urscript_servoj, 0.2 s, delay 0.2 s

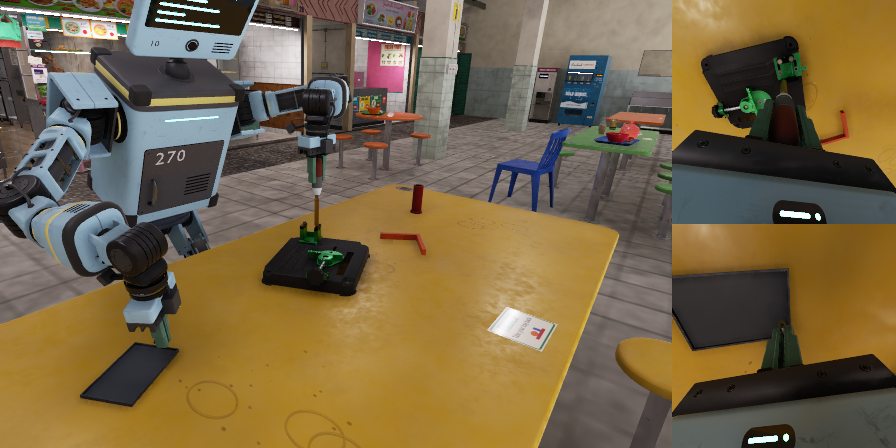R joints 83 44 -58 67 -104 92 159, 565 -368 38, -11 15 -98, -61 77 18, 4. L joints 133 42 -102 110 102 -86 67, 467 186 240, 0 0 -100, -1 100 0, 30. Torso joints 418. Base. Camera 1229 -688 529, -58 74 -35, 78 63 3
servoj([1.4400, 0.7620, -1.0040, 1.1727, -1.8229, 1.5995, 2.7776]) # right
rq_move(246) # right
servoj([2.3127, 0.7357, -1.7724, 1.9174, 1.7810, -1.5057, 1.1612]) # left
rq_move(186) # left
set_torso([0.418])
set_base([0.000, 0.000, 0.0000])

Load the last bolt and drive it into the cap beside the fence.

servoj([1.4553, 0.7713, -0.9984, 1.1919, -1.8141, 1.6250, 2.7892]) # right
rq_move(255) # right
servoj([2.3112, 0.7364, -1.7729, 1.9179, 1.7792, -1.5036, 1.1609]) # left
rq_move(253) # left
